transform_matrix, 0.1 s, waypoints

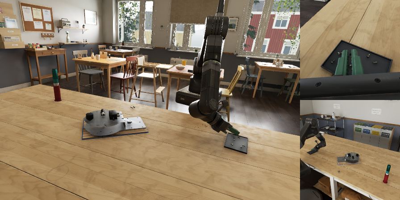R 434 320 813, -49 71 -50, 81 58 3, 6. Base. Camera 1309 374 1227, -80 -50 -34, -55 84 5
matrix: -0.308 0.813 -0.495 0.434 0.390 0.582 0.713 0.320 0.868 0.026 -0.496 0.813; gripper: 0.006
base: 0.000 0.000 0.000

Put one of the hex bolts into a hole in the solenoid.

matrix: -0.418 0.748 -0.516 0.449 0.357 0.657 0.664 0.282 0.836 0.093 -0.542 0.833; gripper: 0.004
